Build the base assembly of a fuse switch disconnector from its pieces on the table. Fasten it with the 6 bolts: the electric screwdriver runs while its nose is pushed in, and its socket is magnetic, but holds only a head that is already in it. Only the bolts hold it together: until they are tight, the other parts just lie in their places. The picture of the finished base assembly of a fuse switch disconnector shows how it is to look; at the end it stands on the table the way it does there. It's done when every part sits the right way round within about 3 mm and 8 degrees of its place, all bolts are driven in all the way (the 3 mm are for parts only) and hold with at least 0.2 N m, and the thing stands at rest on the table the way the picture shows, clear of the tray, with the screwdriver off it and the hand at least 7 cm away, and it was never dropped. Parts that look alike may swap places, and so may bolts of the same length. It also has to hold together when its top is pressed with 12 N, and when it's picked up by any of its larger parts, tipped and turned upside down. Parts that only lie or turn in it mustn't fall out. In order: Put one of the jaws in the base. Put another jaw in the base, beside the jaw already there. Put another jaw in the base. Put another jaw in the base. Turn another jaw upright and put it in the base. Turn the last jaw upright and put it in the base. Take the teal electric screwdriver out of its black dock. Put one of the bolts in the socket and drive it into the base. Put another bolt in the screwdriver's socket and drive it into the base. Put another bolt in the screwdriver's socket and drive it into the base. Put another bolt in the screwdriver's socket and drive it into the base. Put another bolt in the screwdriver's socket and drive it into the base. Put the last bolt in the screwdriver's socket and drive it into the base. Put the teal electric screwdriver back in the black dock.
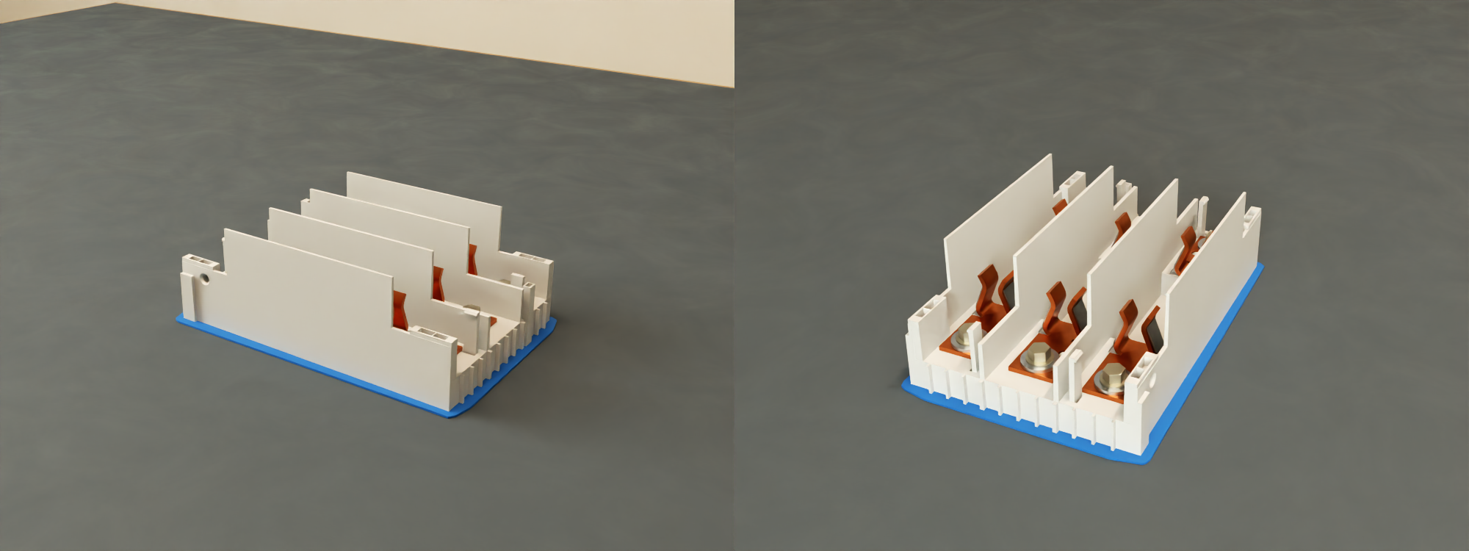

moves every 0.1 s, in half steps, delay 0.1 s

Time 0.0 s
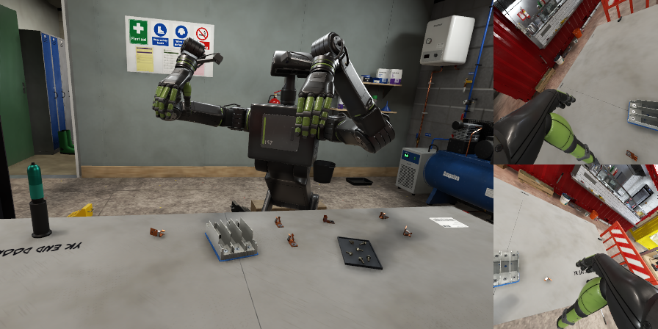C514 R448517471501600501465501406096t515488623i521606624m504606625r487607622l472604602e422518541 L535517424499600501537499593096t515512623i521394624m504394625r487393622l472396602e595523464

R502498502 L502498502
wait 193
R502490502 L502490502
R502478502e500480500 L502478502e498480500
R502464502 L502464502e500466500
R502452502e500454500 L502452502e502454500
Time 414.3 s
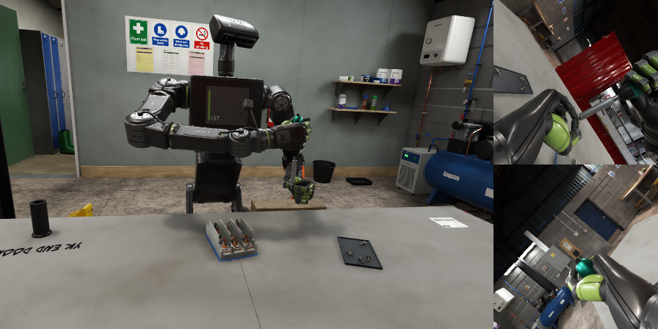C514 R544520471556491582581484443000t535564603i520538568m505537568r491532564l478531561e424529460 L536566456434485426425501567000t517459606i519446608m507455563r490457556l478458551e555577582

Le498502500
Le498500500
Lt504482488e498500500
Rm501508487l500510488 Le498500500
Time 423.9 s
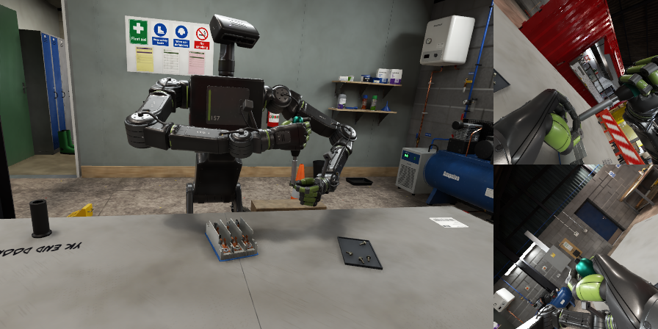C514 R545520471556491582581484443000t535564603i520538568m506537568r491532564l478531562e424529460 L536566457403492476475502597000t520460607i519447607m507455563r490457556l478458551e602537553

L496498498502536500500
Rl500509488 L496498498502536498500
L498500498500534498500
Rm499508487 L496498500500534500500t500483489i503515490
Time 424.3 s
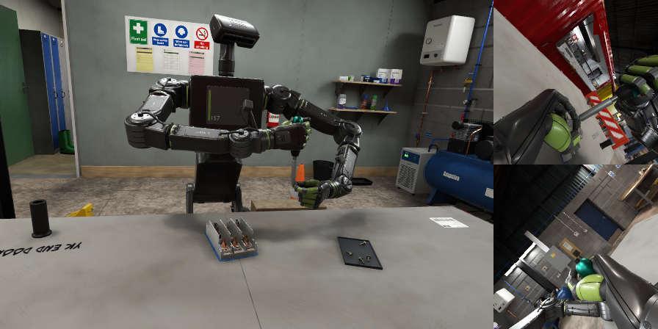C514 R544520471557491582580484443000t535564603i520538568m506537568r491532564l478531561e424529460 L536566457400492498498501600000t520457605i520450606m507455563r490457556l478458551e602535545

L496498500500534500500t500483488
L498498502500496500500t501483488
Ri500508487 Lt501482487i504516488
Rm500508487
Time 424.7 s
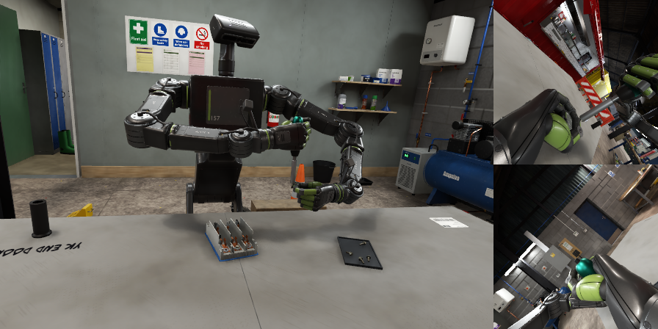C514 R544520471557491582581485443000t535564603i520538568m505537568r491532564l478531561e424529460 L536567457401492510510501599000t520457606i520449607m507455563r490457556l478458551e601534541

Li504517488
Ri501508487
hold
Lt500484489i503515490
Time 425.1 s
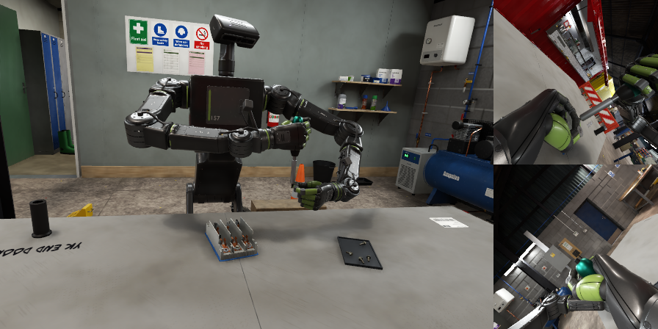C514 R544520471557491582581485443000t535564603i520538568m505537568r491532564l478531561e424529460 L536566457401492509509501600000t520457606i519450607m507455563r490457556l478458551e601534541

Rr498511488 Lt501483488m500500501r500500501
Rm501508487 Lt500484488r500501501l501501501
Lt499489492i502510493m500501503r500502502
Lt498500497i500499498m500501507r500501504l501503503
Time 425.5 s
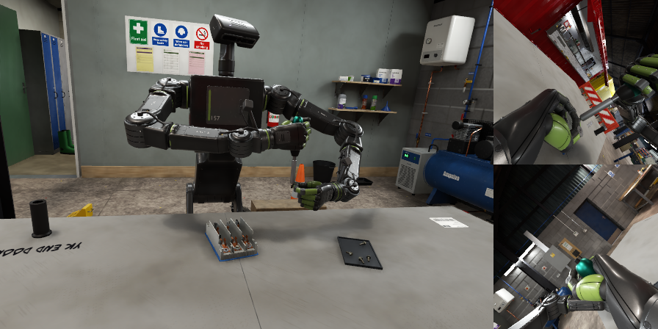C514 R544520472557491582581485443000t535564603i520538568m505537568r490532564l478531561e424529460 L536566457401492509509501600000t520457606i520450607m507455563r490457557l478459552e601534541

Lt498508500i499492500m500501506r500502507l501502506
Lt498509501i499491501
Ri502508487r499511489 Li499493502m500500502r500500504l500500504
Lm499500502r500500502l500500502
